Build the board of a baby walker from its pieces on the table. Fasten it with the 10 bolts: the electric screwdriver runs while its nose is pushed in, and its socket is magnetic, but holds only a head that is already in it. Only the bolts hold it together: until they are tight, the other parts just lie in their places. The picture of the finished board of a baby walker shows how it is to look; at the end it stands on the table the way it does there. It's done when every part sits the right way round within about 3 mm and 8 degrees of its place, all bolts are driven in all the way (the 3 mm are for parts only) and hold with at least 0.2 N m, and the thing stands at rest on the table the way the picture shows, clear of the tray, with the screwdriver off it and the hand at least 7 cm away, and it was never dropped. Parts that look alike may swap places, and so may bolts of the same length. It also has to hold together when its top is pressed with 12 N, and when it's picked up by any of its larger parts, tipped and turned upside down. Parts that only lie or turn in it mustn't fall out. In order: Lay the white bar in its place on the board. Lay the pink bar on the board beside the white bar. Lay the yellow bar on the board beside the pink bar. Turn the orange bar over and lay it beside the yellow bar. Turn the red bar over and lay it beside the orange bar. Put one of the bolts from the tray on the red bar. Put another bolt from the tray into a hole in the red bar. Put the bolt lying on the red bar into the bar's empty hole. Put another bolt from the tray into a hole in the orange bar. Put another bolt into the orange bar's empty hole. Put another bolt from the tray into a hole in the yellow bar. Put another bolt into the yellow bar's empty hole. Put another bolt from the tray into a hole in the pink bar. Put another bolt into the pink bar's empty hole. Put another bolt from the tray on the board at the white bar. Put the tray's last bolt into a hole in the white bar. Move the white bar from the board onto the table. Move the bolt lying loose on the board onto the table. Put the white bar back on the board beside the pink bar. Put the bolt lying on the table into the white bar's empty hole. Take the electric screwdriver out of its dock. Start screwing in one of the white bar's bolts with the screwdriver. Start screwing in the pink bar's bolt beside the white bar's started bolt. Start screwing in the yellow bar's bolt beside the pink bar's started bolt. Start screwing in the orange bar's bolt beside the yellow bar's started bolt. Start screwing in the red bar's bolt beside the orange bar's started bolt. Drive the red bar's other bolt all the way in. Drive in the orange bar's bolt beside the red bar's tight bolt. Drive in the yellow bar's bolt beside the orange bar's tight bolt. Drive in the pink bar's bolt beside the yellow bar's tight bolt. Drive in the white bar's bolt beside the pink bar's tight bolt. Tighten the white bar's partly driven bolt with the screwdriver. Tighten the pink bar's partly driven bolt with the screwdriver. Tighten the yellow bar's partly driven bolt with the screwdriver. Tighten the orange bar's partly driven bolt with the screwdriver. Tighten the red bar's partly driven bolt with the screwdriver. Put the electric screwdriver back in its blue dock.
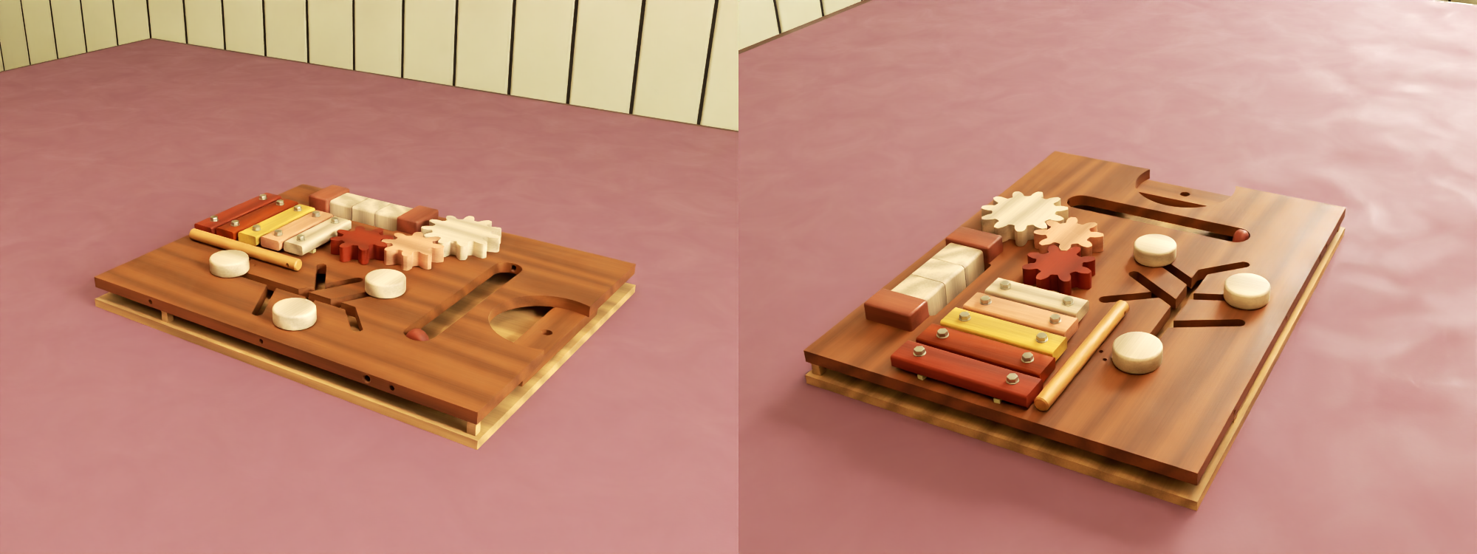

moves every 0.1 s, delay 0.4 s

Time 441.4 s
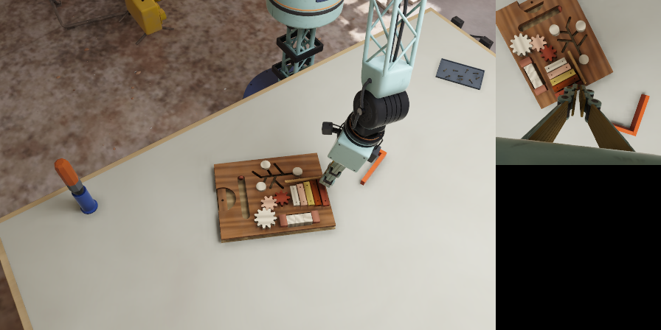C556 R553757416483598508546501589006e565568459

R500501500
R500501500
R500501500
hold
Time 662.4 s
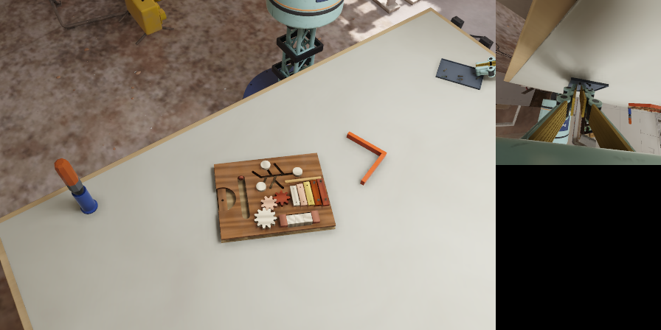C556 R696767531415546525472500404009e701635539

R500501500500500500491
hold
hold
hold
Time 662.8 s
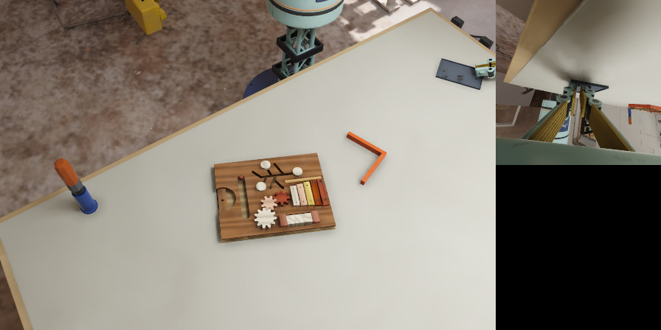C556 R697768531415546525472500404009e701636539

hold
hold
hold
hold
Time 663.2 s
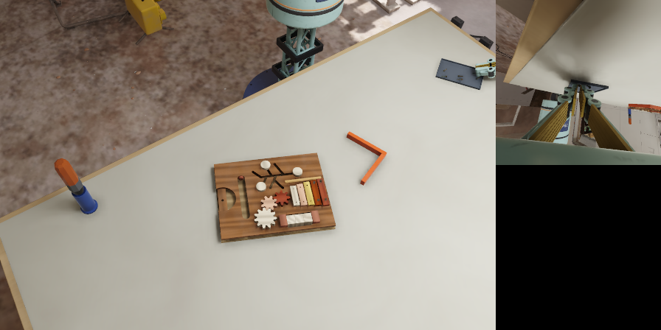C556 R697768531415546525472500404006e701637539

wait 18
R499500500
R499492500
R497482499
R488471491500500498500
R477467482501500497500
R466471473501501495500
R460479467501501493500
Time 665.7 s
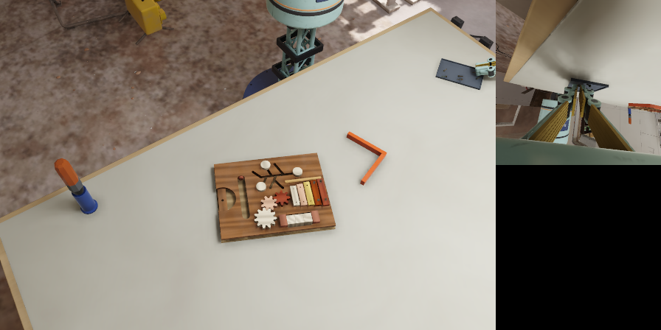C556 R696767531415546525472500404005e701636539

R456486464501500491500
R456490464501499490500
R456492465500499488500
R456494466500499488500
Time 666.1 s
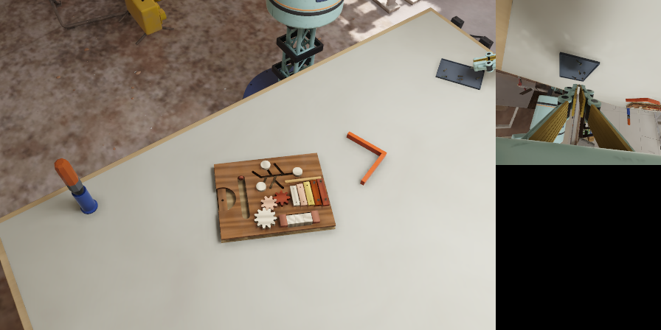C556 R686755523418551525472502404005e697617533

R455495466500499487500
R454498466500499487500
R454498466500499487500
R455499467499499487500
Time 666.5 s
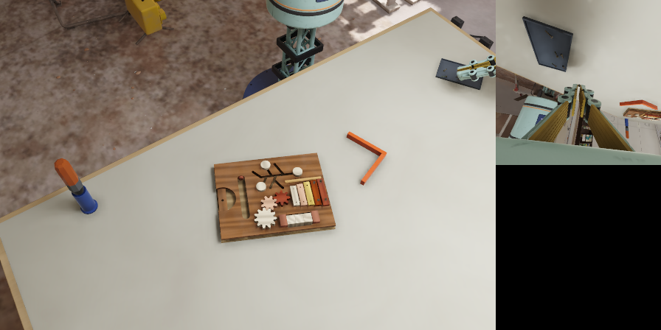C556 R668751508426562526473508404005e685597519

R455499468499498488500
R454498468499498488500
R454498467499498488500
R454497466499499488500
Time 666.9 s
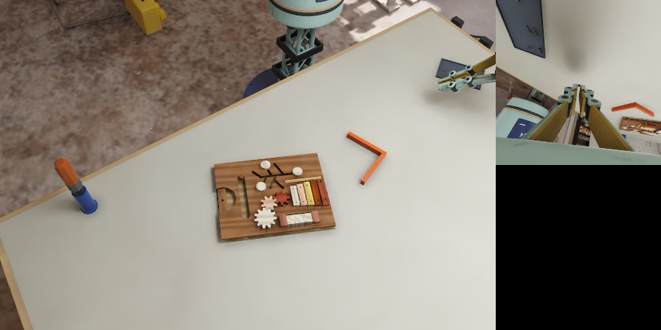C556 R649750495438574526475514404005e668581505

R455497467499499488500
R455497469499498488500
R455497470498498488500
R455498470498498488500
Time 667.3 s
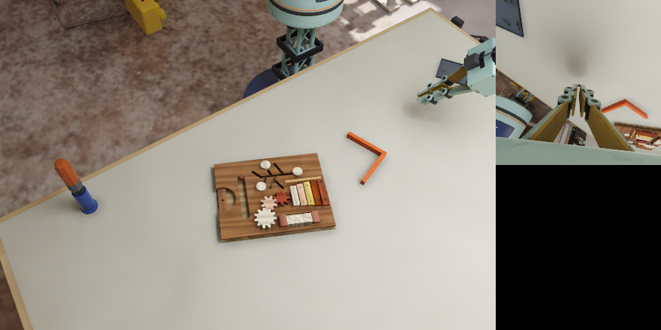C556 R630750481452584525480517404005e648569493

R455499468498498488500
R454501466498498488500
R453500465498499488500
R453499466498499488500
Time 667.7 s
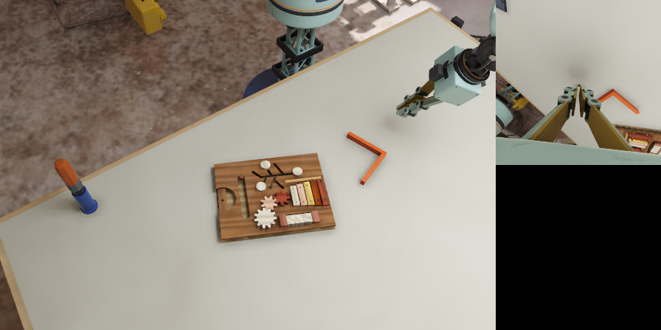C556 R612748468467592523485519403005e625560482

R454499468497498488500
R455500469497498489500
R454500467497498489500
R453500466497499488500
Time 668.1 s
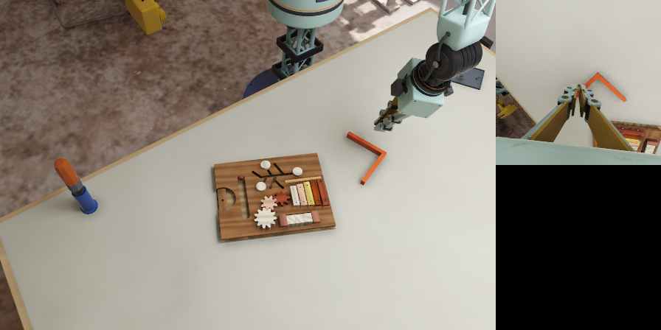C556 R592748454483596521490520402005e599555473

R453500466497499488500
R453500467496499488500
R454501468496498489500
R454502468497499490500
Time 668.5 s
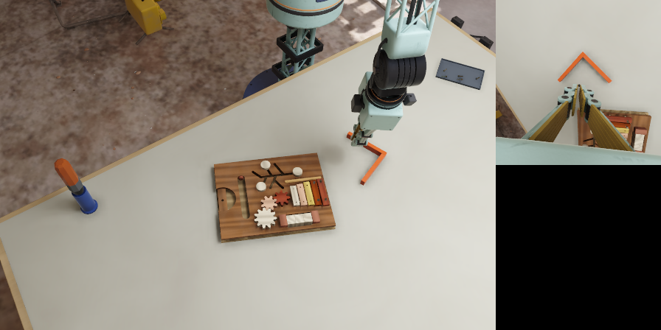C556 R573748441498598518497518402005e573554467

R456505468497499493500
R459509471498500495500
R468514477498500498500
R478519483498500499500
